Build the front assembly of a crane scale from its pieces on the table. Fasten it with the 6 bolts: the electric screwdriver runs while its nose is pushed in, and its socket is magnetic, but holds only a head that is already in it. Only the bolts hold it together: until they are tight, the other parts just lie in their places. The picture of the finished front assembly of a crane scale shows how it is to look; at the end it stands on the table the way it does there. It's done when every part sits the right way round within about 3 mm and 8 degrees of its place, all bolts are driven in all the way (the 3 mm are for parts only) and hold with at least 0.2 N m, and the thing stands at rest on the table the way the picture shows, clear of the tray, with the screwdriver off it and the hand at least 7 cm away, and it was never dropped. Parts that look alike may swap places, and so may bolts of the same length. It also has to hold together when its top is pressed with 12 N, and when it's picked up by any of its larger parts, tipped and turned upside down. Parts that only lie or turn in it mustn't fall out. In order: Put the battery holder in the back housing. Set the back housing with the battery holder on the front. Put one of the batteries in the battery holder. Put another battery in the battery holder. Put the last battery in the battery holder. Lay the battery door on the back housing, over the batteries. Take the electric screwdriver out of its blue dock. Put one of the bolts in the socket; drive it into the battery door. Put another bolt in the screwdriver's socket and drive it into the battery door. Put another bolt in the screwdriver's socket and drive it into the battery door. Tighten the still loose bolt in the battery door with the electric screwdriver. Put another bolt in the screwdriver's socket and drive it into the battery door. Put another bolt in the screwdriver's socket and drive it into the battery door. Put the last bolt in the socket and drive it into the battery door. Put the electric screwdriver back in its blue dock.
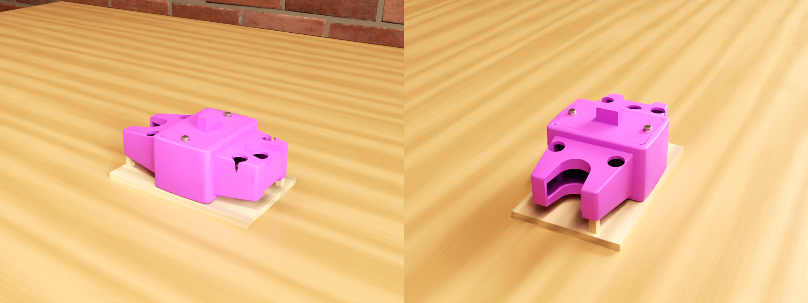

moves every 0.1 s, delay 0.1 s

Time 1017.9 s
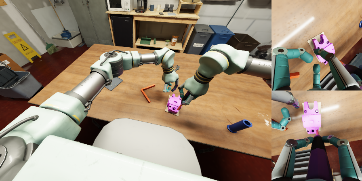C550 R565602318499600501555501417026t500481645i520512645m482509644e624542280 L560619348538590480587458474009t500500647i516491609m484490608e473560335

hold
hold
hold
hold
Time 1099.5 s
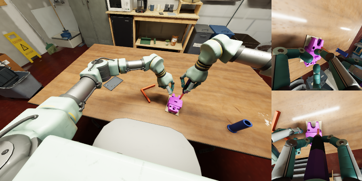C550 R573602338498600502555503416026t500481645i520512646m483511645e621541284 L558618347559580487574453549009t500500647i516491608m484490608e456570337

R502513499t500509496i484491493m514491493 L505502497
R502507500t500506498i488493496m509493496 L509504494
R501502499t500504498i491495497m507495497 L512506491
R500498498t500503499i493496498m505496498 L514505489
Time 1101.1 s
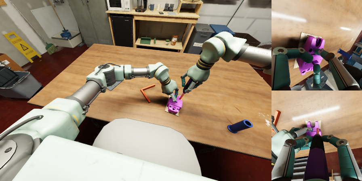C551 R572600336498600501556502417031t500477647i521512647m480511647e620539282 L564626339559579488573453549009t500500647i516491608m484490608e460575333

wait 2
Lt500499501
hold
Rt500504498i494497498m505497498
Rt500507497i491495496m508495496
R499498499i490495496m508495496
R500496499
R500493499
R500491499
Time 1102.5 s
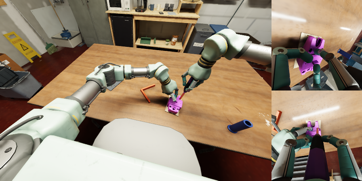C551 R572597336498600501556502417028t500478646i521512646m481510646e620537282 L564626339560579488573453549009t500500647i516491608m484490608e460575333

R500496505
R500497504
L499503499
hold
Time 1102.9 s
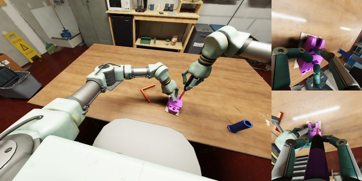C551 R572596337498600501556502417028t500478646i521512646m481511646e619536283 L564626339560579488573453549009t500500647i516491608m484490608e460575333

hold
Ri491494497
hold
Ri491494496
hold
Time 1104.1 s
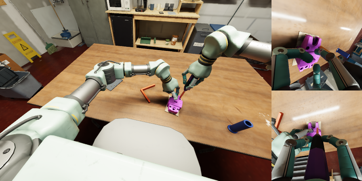C551 R572596337498600501555502417028t500478646i520511647m481511646e619536282 L564621339559580487573454550009t500500647i516491608m484490608e460572333

L475480518
L470481521
L472482519
L481488512
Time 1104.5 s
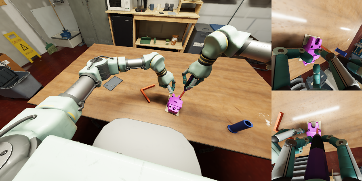C551 R572596337498600501555502417028t500478646i520511647m481511646e619536282 L556614346559580488573453550009t500500647i516491608m484490608e454568335

L490494505
hold
hold
L499498499
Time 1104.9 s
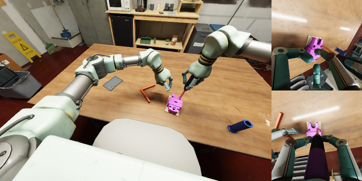C551 R572596337498600501556502417028t500478646i520511647m481511646e619536282 L553613348559580487573453549009t500500647i516491608m484490608e450566335

hold
Ri491494496
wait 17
Rt500505498
hold
hold
Ri490495495
hold
hold
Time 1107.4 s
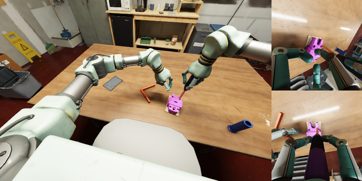C551 R572596337498600501556502417028t500478646i520511647m481510646e619536282 L553612348559580487573453550009t500500647i516491608m484490608e450566335

hold
hold
hold
hold
hold
hold
hold
Ri491494496
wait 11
Ri490495495
hold
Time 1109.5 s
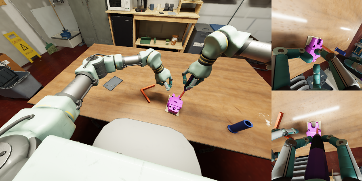C551 R572596337498600501556502417028t500478646i521511647m481510646e619536282 L553612348559580487573453550009t500500647i516491608m484490608e450566335

hold
hold
Ri490494496
hold
hold
hold
hold
hold
hold
hold
hold
hold
hold
hold
Ri490494495
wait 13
R499495499t500512495i482489490m516492492
R499490499t500522489i471483480m527485482
R503483498t500527485i465480473m533482475
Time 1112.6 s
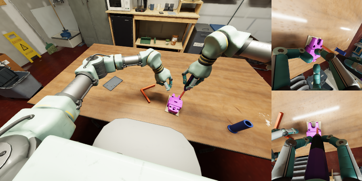C551 R572596337498600501556502417028t500478646i520511646m482510646e619536282 L553613348559580487573453550009t500500647i516491608m484490608e450566335

R510475496t500527485i464480473
R515472495
R515473495
R510480496i465479473
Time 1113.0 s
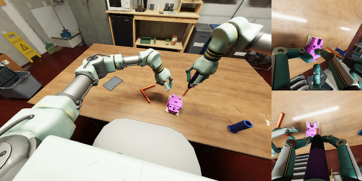C551 R576588336498600501555502417026t500480646i520511646m483509646e620532279 L553612348559580487573453550009t500500647i516491608m484490608e450566335

R505488498m533483476
hold
hold
hold
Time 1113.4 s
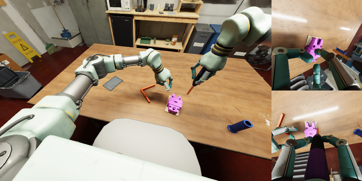C551 R579584336498600501556502417026t500480646i520511646m483510646e621529278 L552612348559580487573453549009t500500647i516491608m484490608e450566336

hold
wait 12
Rm533484476
hold
hold
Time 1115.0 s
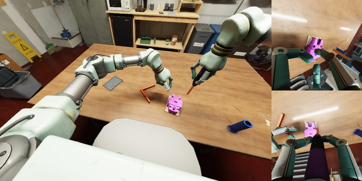C551 R579584336498600501556502417026t500480646i520511646m483510646e621529278 L553612348559580487573453550009t500500647i516491608m484490608e450566335

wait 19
Rt501526485
Rt501526485
Rt501526485
Rt501526485
Rt501526485
Rt501526485
Rt501526485
Rt501526485
Rt501526485
Rt501526485
Rt501526485i464480472
Rt501526485
Rt501526485
Rt501526485
Rt501526485
Rt501526485
Rt501526485
Rt501526485
Rt501525485
Rt501525485
Rt501525485
Rt501525486
Rt501525486
Rt501525486
Rt501525486
Rt501525486
Rt501525486
Rt501525486
Rt501525486
Rt501525486
Rt501525486
Rt501525486
Rt501525486
Rt501525486
Rt501525486
Rt501525486
Rt501525486m533484477
Rt501525486
Rt501525486
Rt501525486
Rt501525486
Rt501525486
Rt501525486
Rt501525486
Rt501525486
Rt501525486
Rt501525486
Rt501525486
Rt501525486
Rt501525486
Rt501525486
Rt501525486m533485477
Rt501525486
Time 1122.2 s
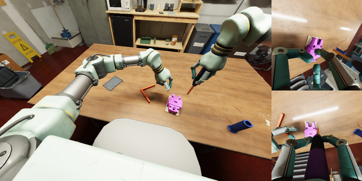C551 R579584336498600501556502417026t500480645i520511646m483510646e621529277 L553612348559580487573453550009t500500647i516491608m484490608e450566335

Rt501525486
Rt501525486
Rt501525486
Rt501525486
Rt501525486
Rt501525486
Rt501525486
Rt501525486m532484477
Rt501525486
Rt501525486
Rt501525486
Rt501525486
Rt501525486
Rt501525486
Rt501525486
Rt501525486
Rt501525486
Rt501525486
Rt501525486
Rt501525486
Rt501525486
Rt501525486
Rt501524486
Rt501524486
Rt501525486i463480471
Rt501525486
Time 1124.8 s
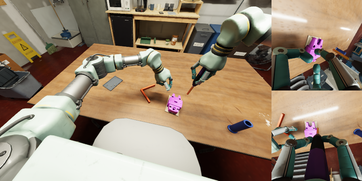C551 R579584336498600501556502417026t500480645i520511646m483510646e621529277 L553612348559580487573453550009t500500647i516491608m484490608e450566335

Rt501524486m532485477
Rt501524486
Rt501524486
Rt501524486 Lt500502501i501500502m499500502
Rt501524486 Lt500518506i506497517m494497517
Rt501524486 Lt500542508i524486535m476486535
Rt501524486 Lt500562504i545474536m455474536
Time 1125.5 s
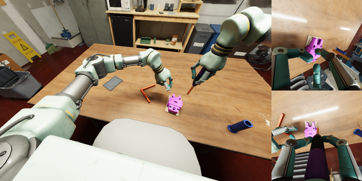C551 R579584336498600501556502417026t500480645i520511646m483510646e621529277 L553613348559580487573453550013t500504649i517490613m483490612e450566335

Rt501524487 Lt500564494i548472521m452472521
Rt501524487
Rt501524487 Lt500522493i515491498m485491498
Rt501524486 Li505497499m495497499
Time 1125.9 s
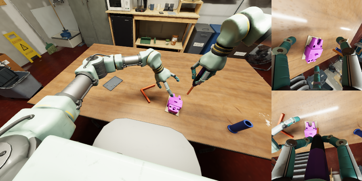C551 R579584336498600501556502417026t500480645i520511646m483510646e621529277 L553613348559580487573453550135t500575649i566462648m434462648e450566335

Rt501524486
Rt501524487
Rt501524487
Rt501524487m532485478
Rt501524487
Rt501524487
Rt501524486i464479471
Rt501524486 L498499499t500498500i499500500m501501500
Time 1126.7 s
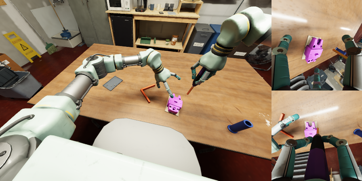C551 R579584336498600501556502417026t500480645i520511646m483510646e621529277 L553612348559580487573453550142t500582647i571459647m429459647e450566335

Rt501524487 L492500500500500501500t500494502i493504503m507504503
Rt501524487 L484501502501501503500t500487504i483509505m517510505
Rt501524487 L471503506502501505500t500477505i470517506m530517506
Rt501524487 L461504510503502506500t500476503i468519503m532519503
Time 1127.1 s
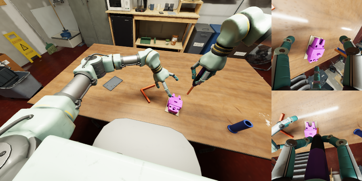C551 R579584336498600501556502417026t500480645i520511646m483510646e621529278 L549613349557581488575455549127t500573649i561465650m439465650e448565336

Rt501524487 L452505513503502508500t500475500i467519498m532519498
Rt501524487 L448504513503502509500t500483499i478513496m522513496
Rt501524487 L445504513504502510500t500484495i482510491m518510491
Rt501524487 L442503514504503510500t500520496i518489496m482489496
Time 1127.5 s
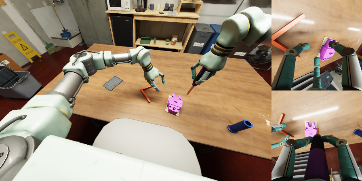C551 R579584336498600501556502417026t500480645i520511646m483510646e621529277 L532616354548587490580461545054t500545651i526485650m474485650e438562336

Rt501524487 L440504514504503511500t500516496
Rt501524487 L440504514503503511500t500502498i516491500m484491500
Rt501524487 L441504513503503511500
Rt501524487 L442503512503503510500t500496500i496503498m504503499
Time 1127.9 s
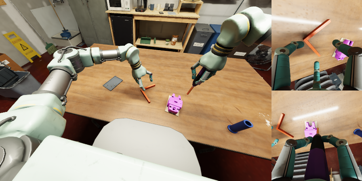C551 R579584336498600501556502417026t500480645i520511646m483510646e621529277 L509618359536593493586470541083t500553647i541476647m459476646e426556334

Rt501524487 L442502513503503510500t500495500i496503498m504502498
Rt501524487 L442501515503503511500t500491495i493504493m507504493
Rt501524487 L442501516503503511500t500488492i489506487m511506487
Rt501524487 L442503515503503511500t500489490i490506489m510506489
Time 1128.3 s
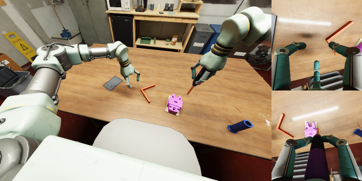C551 R583583336498600501555502417026t500480645i520511646m483510646e625528277 L492618365523597495591480536065t500543644i534480642m466480642e419551332

Rt501524487 L443506514503502511500t500488490i491505493m510506493
Rt501524487 L445508514503502511500t500490493i491505497m509505497
Rt501524487 L448514514503503510500i490506499m510505499
Rt501524487 L452521513503503509500t500497499m507504500
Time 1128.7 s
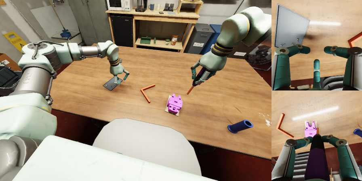C551 R583583336498600501555502417026t500480645i520511646m483510646e625528277 L471621371510600498594491532037t500529633i522487633m478487633e412547329

Rt501524487m532486478 L462526509502502508500t500497500
Rt501524487 L473526506501501506500t500495500i496502500m504503500
Rt501524487 L486520503501501503500t500494500
Rt501524487i464480472 L494514500t500495500m503502500
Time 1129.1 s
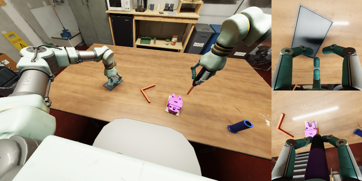C551 R583583336498600501555502417026t500480645i520511646m483510646e625528277 L457631375500600500595500530023t500523633i515491633m485491633e409551328

Rt501524487 L499507498t500495500
Rt502524487 Lt500495500
Rt502524487 Lt500499499i498501499m502501499
Rt502524487 Lt500496497i493504496m506503496
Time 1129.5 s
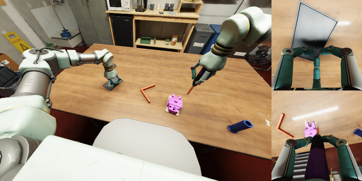C551 R583583336498600501555502417026t500480645i520511646m483510646e625528277 L456633375500600500596500529018t500518633i514492632m486492633e408552327

Rt502524487 Lt500494495i489506493m510506492
Rt502524487 Li492505494m508505494
Rt502524487 Lt500501502i505497503m495497503
Rt502524487i463480471 Lt500503504
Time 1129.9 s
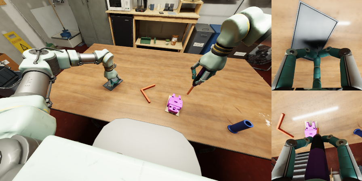C551 R583583336498600501555502417026t500480645i520511646m483510646e625528277 L456633375500600500596500529002t500513628i507497628m493497627e408552327

Rt502524487
Rt502524487 Lm497498502
Rt502524487
Rt502524487
Rt502524487
Rt502524487
Rt502524487
Rt502524487
Rt502524487
Rt502524487
Rt502524487
Rt502524487 L501500499
Rt502524487 L501502498
